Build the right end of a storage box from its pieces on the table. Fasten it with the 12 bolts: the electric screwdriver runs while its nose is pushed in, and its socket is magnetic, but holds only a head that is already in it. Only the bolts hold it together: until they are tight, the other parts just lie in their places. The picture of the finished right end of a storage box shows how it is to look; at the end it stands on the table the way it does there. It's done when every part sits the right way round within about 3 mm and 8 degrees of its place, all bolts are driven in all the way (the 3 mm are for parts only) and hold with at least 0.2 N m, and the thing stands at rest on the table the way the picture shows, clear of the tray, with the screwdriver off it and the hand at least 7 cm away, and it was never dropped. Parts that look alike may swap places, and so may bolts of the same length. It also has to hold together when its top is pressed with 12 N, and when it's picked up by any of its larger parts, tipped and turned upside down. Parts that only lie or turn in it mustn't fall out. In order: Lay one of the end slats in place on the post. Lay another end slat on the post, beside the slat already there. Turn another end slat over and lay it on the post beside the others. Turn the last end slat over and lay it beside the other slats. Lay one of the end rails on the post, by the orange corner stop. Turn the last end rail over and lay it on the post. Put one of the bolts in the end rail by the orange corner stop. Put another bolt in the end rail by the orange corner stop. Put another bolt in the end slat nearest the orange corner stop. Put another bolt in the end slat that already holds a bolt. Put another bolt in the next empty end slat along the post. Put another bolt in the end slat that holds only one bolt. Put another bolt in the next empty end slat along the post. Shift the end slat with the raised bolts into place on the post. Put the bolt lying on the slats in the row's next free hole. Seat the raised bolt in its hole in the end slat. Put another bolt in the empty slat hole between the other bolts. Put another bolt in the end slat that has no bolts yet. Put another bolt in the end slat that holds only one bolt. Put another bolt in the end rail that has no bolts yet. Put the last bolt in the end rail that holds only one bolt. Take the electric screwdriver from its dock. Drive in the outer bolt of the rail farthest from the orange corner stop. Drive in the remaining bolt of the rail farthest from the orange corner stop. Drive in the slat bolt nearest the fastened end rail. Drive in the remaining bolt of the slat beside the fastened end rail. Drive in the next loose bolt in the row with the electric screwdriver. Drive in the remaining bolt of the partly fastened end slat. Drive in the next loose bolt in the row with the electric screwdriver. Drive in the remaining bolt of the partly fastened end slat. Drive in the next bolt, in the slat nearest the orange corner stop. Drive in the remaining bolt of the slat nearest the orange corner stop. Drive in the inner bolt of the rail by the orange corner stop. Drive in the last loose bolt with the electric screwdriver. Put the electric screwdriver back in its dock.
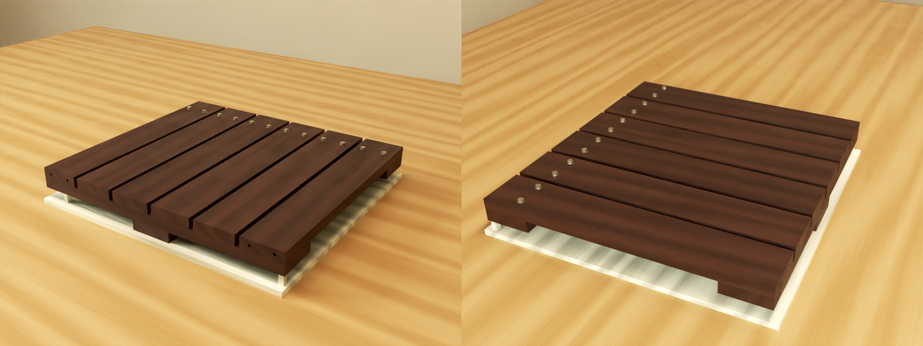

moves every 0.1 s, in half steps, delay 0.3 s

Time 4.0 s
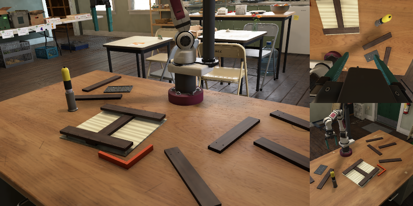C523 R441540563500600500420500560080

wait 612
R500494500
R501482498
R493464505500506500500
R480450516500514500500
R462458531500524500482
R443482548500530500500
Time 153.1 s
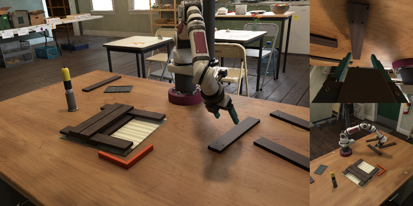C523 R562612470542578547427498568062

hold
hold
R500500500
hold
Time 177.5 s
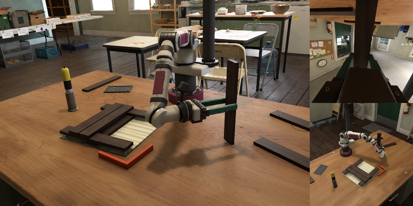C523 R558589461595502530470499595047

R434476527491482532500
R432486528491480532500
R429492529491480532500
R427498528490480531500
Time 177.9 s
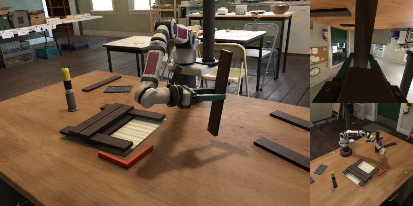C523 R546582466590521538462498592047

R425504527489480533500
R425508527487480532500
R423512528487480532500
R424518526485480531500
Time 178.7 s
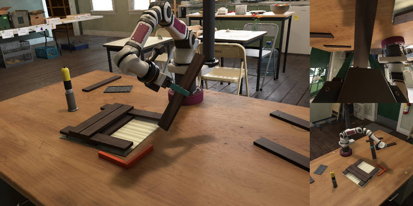C523 R516585477560563550441492581047

R423528523482478529500
R426530523482478529500
R427532521480480528500
R427534521478480527500
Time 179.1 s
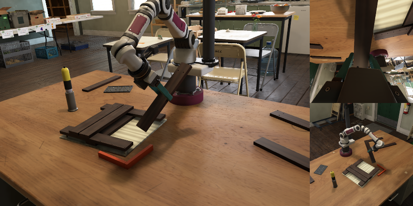C523 R501591482539579547433489573047

R427536521478478527500
R427538521479478525500
R425538520477480524500
R423538519477480524500
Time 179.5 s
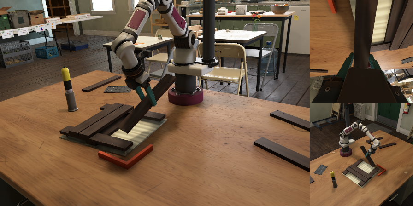C523 R486598487517591539425486565047

R424538517476478523500
R427540516476478523500
R436540517477480521500
R449538513481484517500
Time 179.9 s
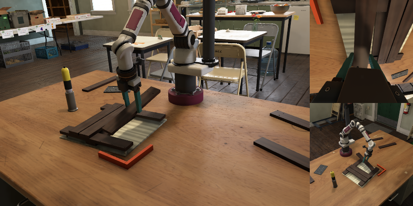C523 R471606491497597524419484556047

R466534508487490511500
R482528504494494506500
R493520501
hold
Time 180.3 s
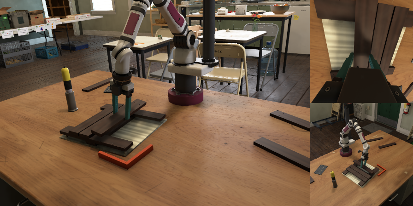C523 R460614493484598510415481549047

R500502500
hold
hold
hold
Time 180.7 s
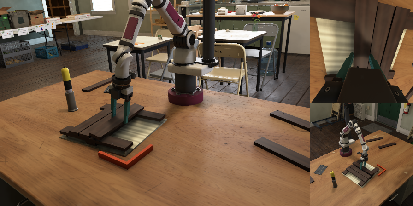C523 R459617494483598509414481548047

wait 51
R502502501
R501506503
R502506501
R500506500
R500504500
R499504502
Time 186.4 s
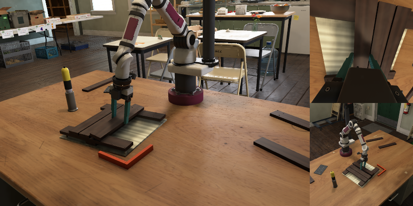C523 R459618494483598509414481548047

hold
hold
R500500500
hold
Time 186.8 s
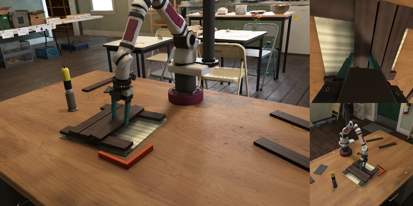C523 R459618494483598509414481548047

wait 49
R500500500500500500514
R500500500500500500511
hold
hold
hold
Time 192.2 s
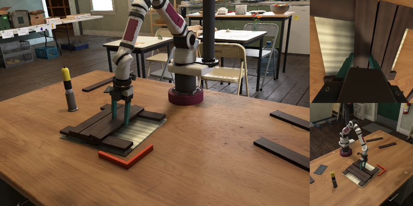C523 R459618494483598509414481548058

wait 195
R500492500
R499478502500500500504
R494464519498500499500
R486454545497502498500
R478462572497502498500
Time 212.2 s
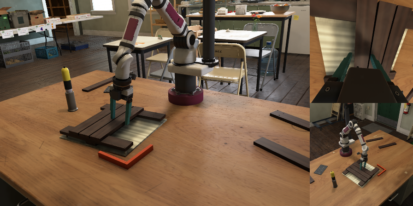C523 R459616494483598509414481548058

R472478592496500500500
R469490604496500500500
R471494610496502500500
R473496611497502498500
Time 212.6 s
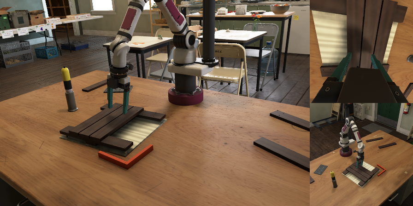C523 R455609507484599505414483549062

R471496610498502499500
R470494611498502499500
R470496611497502501500
R470496611497502501500
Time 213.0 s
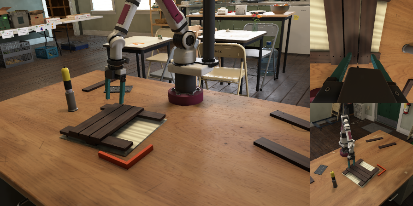C523 R449608529485599501414486550062

R471496610497502501500
R469496609498502499500
R467498608498502499500
R467498608498502499500
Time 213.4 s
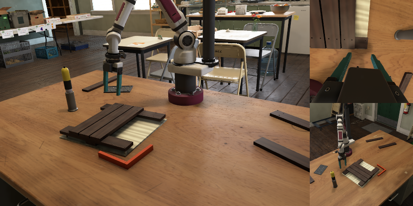C523 R443607551485599497415489551062

R469498609497502501500
R470498611497502501500
R470500611497502501500
R470504611498502499500
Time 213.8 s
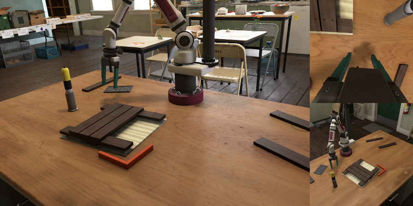C523 R436606572486599493415491553062

R470508611498500499500
R470508611496502500500
R470508611496502500500
R470510611497502501500
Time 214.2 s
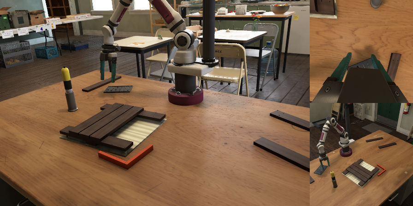C523 R430607595486598489416494553062

R470512611497502501500
R469514609497502501500
R469514609497502501500
R469514604497502501500
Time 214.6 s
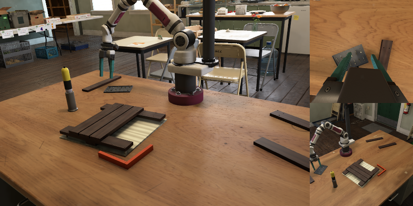C523 R424608617486598485416497554062

R469512600497502501500
R472514587497502501500
R477518574497502501500
R485526547
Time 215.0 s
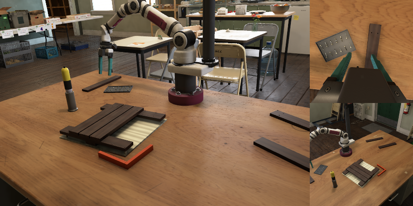C523 R418611638487597482416499555062

R493534521
R497528505
hold
hold
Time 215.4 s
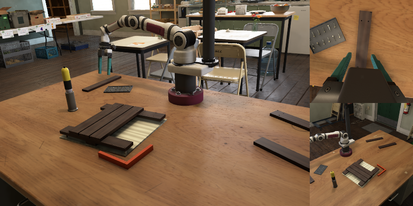C523 R415615648487597480417500555062

R500500500
hold
hold
hold
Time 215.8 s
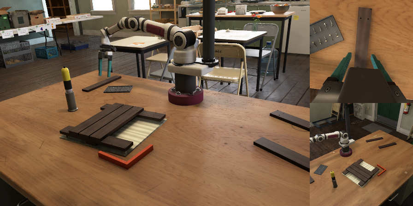C523 R415617648487597480417500556062

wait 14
R500506500
R500518500
R500530500
R500540500
R500540500
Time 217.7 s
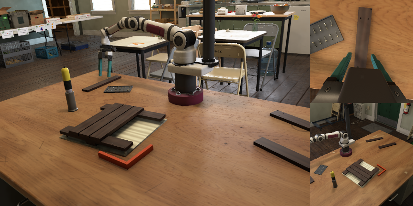C523 R415618648487597480417500556062

R501530498
R501516498
hold
hold
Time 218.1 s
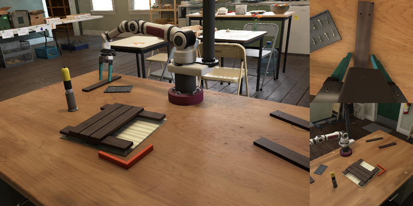C523 R415625648487597480417500555062

hold
R497500501500502500460
R498500499500502500460
R500500500500500500460
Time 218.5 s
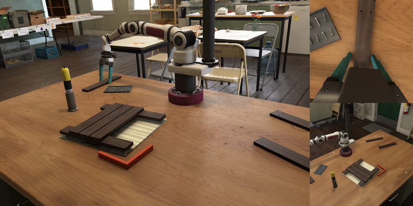C523 R415627648487597480417500556062

R500500500500500500490
R500500500500500500490
R500500500500500500490
hold
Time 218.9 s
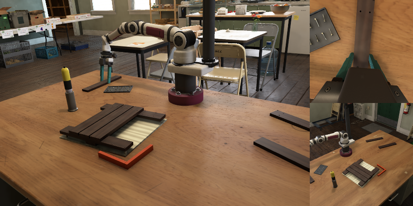C523 R415627648486597481417500556047

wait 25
R501496498
R502486497
R505470491501502498500
R515454474505504496500
R525442455509506491500
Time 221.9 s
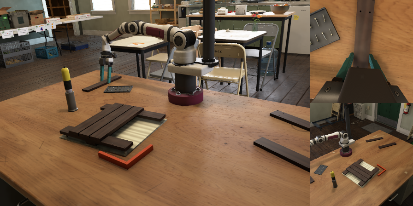C523 R415626648486597481417500556047

R539432439513508489500
R546424434514508487500
R549426429514508487500
R548430426513510484500
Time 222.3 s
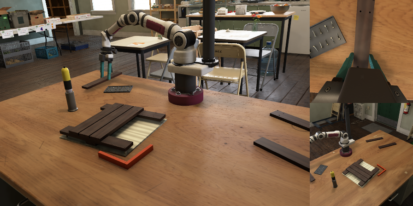C523 R419617641489598487419499559047

R549436424514512483500
R551440421514512483500
R551444421514512483500
R550446418515512481500
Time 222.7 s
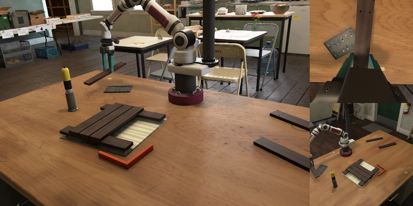C523 R428602627496600499424498565047

R549448417513512480500
R551450416513512480500
R552454415513514480500
R553458413513514480500
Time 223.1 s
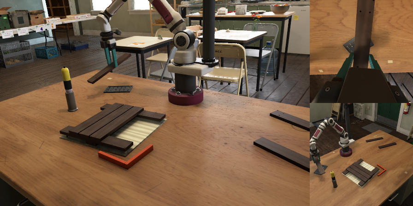C523 R439591611508599510429498571047

R556460412514514478500
R559462411514514478500
R560462410514514478500
R560464410513514477500
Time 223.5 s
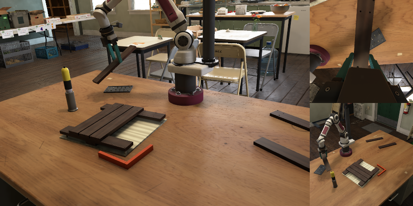C523 R449581593521596520436498576047

R562468406511514476500
R561474403511516476500
R561480403511516476500
R559482402512516475500
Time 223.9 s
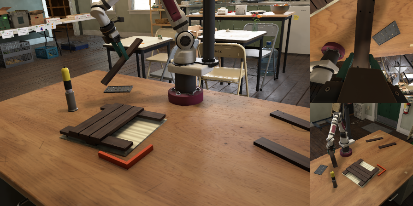C523 R461574575536589528442498582047

R558482400512516475500
R558482397511516476500
R559486398509516475500
R559492398507516474500
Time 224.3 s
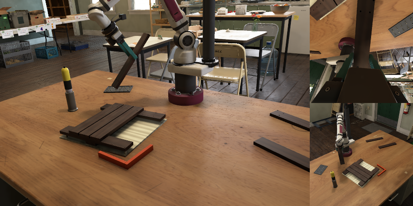C523 R474570555553579531451499587047

R559498398507516474500
R561504399509516475500
R561508399510516474500
R558510400507518474500
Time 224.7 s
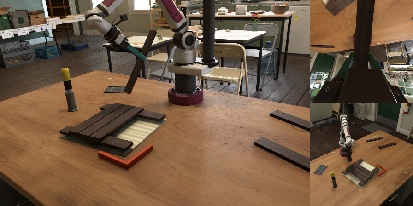C523 R486567535568566531459499591047

R557514401506518473500
R557518401505516475500
R557526401505516475500
R557532401505516475500
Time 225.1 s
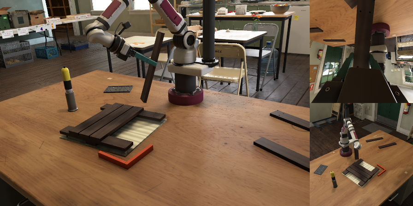C523 R498569515581551528468499595047

R552538407504516477500
R547542416505516480500
R535542433503514483500
R526538450501510489500
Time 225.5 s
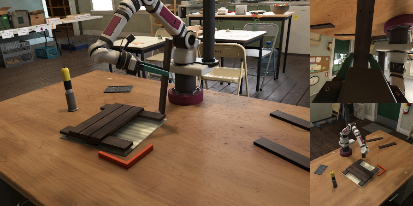C523 R510575496591534523476499597047

R512530470501506494500
R504522489499504497500
R499514497
hold
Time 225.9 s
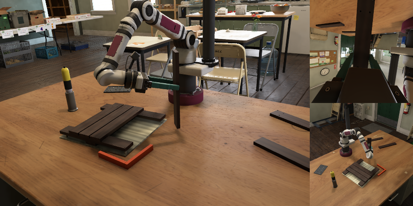C523 R517583483596524517483499598047

hold
hold
hold
hold
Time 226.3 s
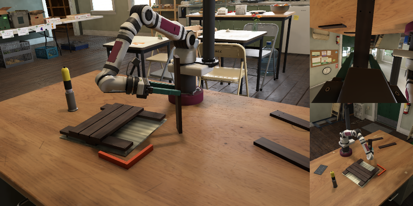C523 R517585483596524516484500599047

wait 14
R500502500
R500506500
R500510500
R500510500
R500506500
hold
hold
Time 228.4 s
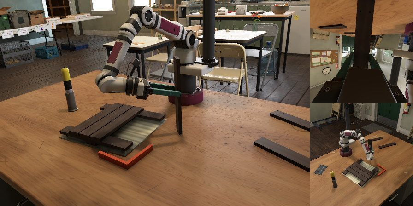C523 R517587483596524516484500599047

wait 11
R500500500500500500523
hold
hold
hold
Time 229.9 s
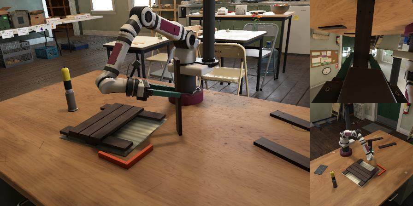C523 R517587483596524516484500599047

hold
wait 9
R500500500499500506500
R502502501498500515500
R502502501497500526500
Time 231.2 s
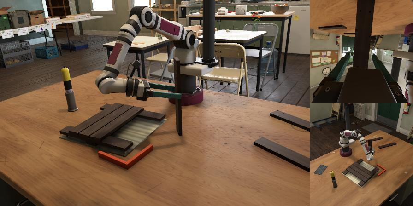C523 R517587483596524516484500599070

R503500499495500534500
R503498499495500538500
R503496499495500538500
R500492500495500538500
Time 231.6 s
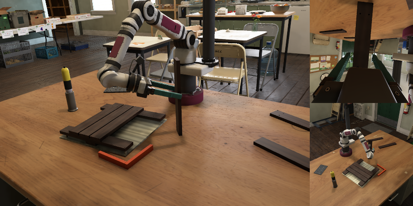C523 R517587483591539515484499599070

R500490500495498538500
R502486501494498540500
R503482499493500537500
R504480497493500537500
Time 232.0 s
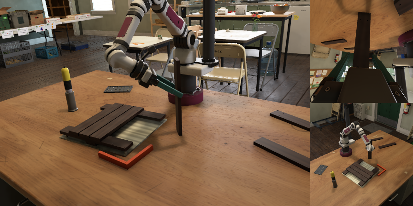C523 R517586483577563513485499599070

R503482499495500538500
R503482499495500538500
R502484501495498538500
R503486502495498538500
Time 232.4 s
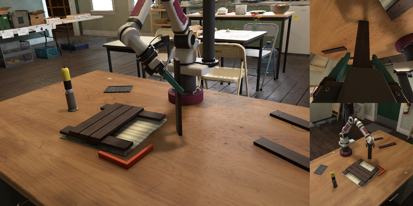C523 R518582483557582509485499599070

R503486502495500538500
R502488501496500537500
R502490501496500537500
R502492501495500538500
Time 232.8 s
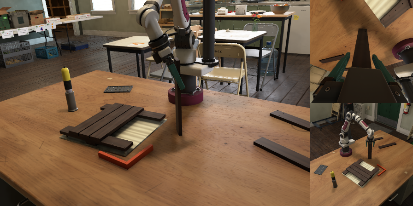C523 R519579483532595506485499599070

R502496501495500538500
R503498499495500538500
R503500499493500537500
R503502499493500537500
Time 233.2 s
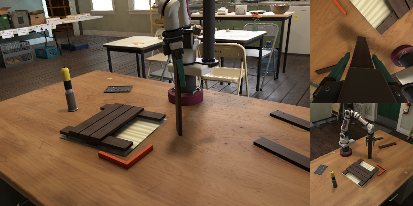C523 R519578483506600502485499599070

R502506501495500538500
R502508501495500538500
R502510501496500537500
R503514499494500536500
